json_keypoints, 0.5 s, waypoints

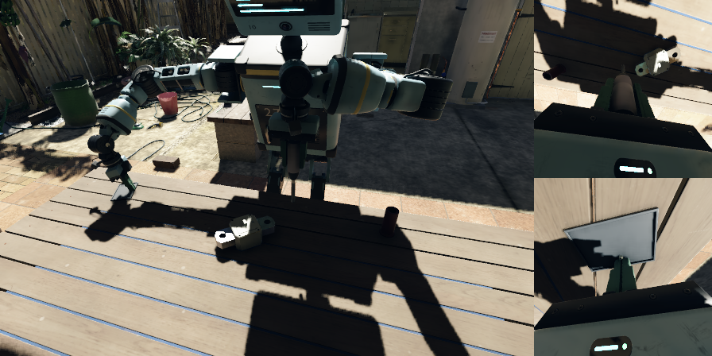R 341 -609 18, -9 22 -97, -92 -40 0, 2. L 478 90 308, -1 -1 -100, -1 -100 1, 33. Base. Camera 1108 221 690, -79 -26 -55, -28 96 -4
{"right": {"points": [352.1, -635.4, 134.2, 350.6, -604.2, 17.8, 330.9, -612.9, 17.8]}, "left": {"points": [478.7, 90.9, 428.4, 477.6, 63.8, 308.5, 478.0, 116.5, 308.2]}, "base": [0.0, 0.0, 0.000]}

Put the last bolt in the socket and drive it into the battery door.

{"right": {"points": [357.5, -618.8, 165.4, 355.8, -587.9, 48.7, 333.3, -599.5, 48.8]}, "left": {"points": [478.5, 90.6, 429.1, 477.5, 79.9, 309.2, 477.7, 99.9, 309.1]}, "base": [0.0, -0.1, 0.000]}
